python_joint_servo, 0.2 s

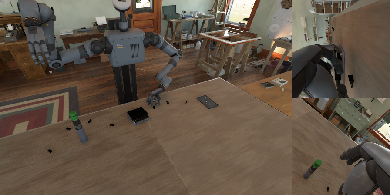R joints 4 76 55 119 89 -114 20, 375 -475 467, 0 0 -100, 100 0 0, 96, tips 17 -13 122, 29 106 123, 6 107 125, -18 107 121. L joints -1 59 -44 130 59 -16 -82, 437 72 23, 74 -30 -61, 27 95 -15, 11, tips 17 -27 107, 26 -65 109, 6 -44 72, -13 -40 64. Torso joints 616. Base. Camera 1181 -288 722, -74 30 -60, 38 92 -2
right.servo_j([0.070, 1.328, 0.964, 2.074, 1.550, -1.998, 0.341])
right.gripper.move(0.096)
right.move_thumb(0.017, -0.013, 0.122)
right.move_index(0.029, 0.106, 0.123)
right.move_middle(0.006, 0.107, 0.125)
right.move_ring(-0.018, 0.107, 0.121)
left.servo_j([-0.022, 1.033, -0.775, 2.265, 1.023, -0.282, -1.425])
left.gripper.move(0.011)
left.move_thumb(0.017, -0.027, 0.107)
left.move_index(0.026, -0.065, 0.109)
left.move_middle(0.006, -0.044, 0.072)
left.move_ring(-0.013, -0.040, 0.064)
torso.move(0.616)
base.move(0.000, 0.000, 0.000)

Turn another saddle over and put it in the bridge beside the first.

right.move_index(0.029, 0.106, 0.124)
left.servo_j([-0.020, 1.035, -0.776, 2.265, 1.025, -0.282, -1.427])
left.move_thumb(0.017, -0.027, 0.108)
left.move_index(0.026, -0.065, 0.108)
left.move_middle(0.006, -0.043, 0.074)
left.move_ring(-0.013, -0.040, 0.066)
